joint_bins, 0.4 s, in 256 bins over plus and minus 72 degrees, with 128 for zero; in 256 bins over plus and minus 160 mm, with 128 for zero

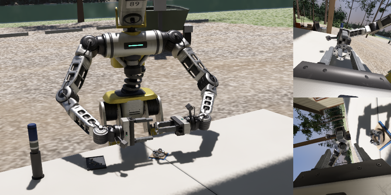R joints 38 31 -56 63 -32 66 -19, 473 -52 889, 1 100 -1, 0 -1 -100, 72. L joints 42 25 -65 62 -26 59 -113, 473 -11 889, 0 -100 0, -100 0 0, 52. Torso joints 442. Base. Camera 1839 -477 1435, -92 28 -27, 30 95 -3

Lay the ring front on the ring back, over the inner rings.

127 126 127 132 127 121 129 166 128 128 128 128 128 128 128 93 128 128 128 128
